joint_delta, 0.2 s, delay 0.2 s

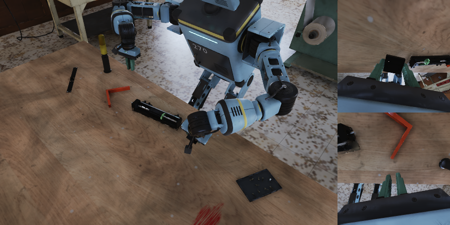R joints 116 67 -85 129 -91 92 48, 400 -288 126, 0 0 -100, 25 -97 0, 14. L joints 115 46 -92 79 116 -92 -141, 518 257 95, -37 -33 -87, 17 -94 29, 47. Torso joints 363. Base. Camera 1092 660 879, -53 -50 -68, -70 72 1

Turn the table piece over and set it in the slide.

R515528547548496393408512 L444518560540696602619490 T495
